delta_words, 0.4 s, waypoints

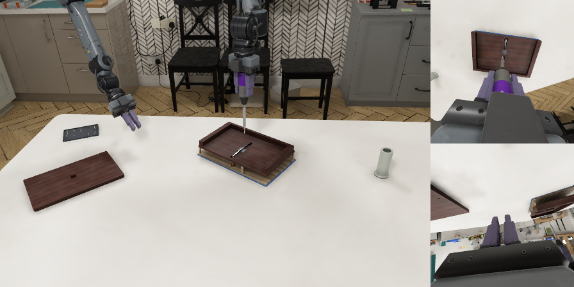R -340 705 1244, 53 62 -58, 78 -7 63, 14. L 72 536 1156, 0 100 -7, -72 5 69, 35. Base. Camera 812, -3 54 84, 100 5 0

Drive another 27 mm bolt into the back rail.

R left 71 down 21 away 33 tipaway 13 cw 6 tipleft 8 open 3 L right 65 down 8 tipaway 2 close 10 B500500500
